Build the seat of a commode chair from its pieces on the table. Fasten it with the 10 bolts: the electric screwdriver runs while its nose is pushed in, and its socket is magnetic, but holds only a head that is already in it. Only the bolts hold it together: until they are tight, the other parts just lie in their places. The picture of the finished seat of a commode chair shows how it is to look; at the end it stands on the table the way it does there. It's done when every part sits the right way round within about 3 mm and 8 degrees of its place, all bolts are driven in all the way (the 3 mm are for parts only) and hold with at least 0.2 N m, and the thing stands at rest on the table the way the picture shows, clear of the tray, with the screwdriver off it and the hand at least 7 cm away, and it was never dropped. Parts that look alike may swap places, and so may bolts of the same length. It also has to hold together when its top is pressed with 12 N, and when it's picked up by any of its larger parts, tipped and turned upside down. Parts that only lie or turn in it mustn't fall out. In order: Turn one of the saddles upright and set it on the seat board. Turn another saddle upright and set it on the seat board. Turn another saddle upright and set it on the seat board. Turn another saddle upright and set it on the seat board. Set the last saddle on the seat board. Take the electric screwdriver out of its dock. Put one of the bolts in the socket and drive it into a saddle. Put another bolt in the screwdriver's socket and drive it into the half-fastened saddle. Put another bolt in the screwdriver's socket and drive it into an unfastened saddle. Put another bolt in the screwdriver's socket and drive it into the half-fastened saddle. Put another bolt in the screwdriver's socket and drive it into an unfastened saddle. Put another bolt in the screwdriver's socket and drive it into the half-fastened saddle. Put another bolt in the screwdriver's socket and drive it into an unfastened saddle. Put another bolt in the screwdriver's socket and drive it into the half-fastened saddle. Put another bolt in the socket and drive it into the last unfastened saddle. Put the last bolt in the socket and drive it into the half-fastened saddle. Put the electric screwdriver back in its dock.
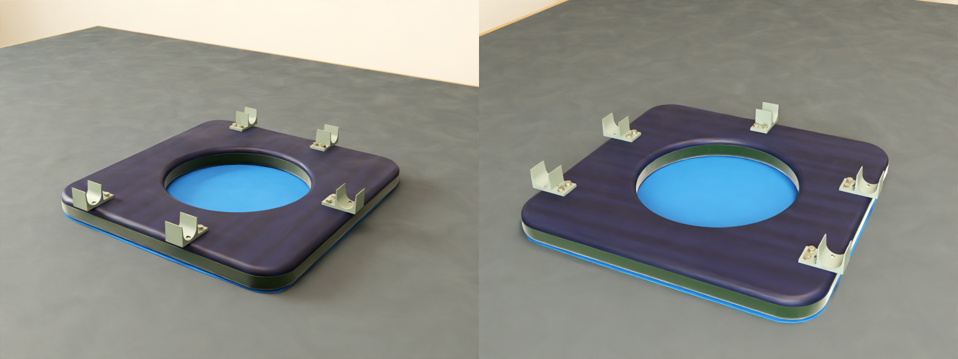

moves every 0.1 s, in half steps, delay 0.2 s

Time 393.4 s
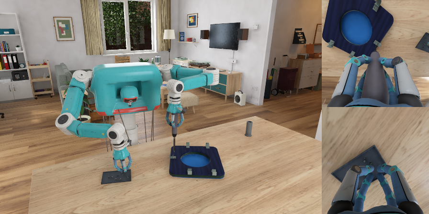C518 R449664493507600503540499408014t500486623i513500623m500514623r486500623e376610516 L516619528499600501470501405022t500517622i518500622m500482622r483500622e572561574

R496498501498496504500 Lt499470477i459497462m498543456r543497458
L498496501t499470477i459497461m498543456r543497458
Lt499470478i459497462m498543457r543497459
Lt499470478i459497462m498543457r543497459
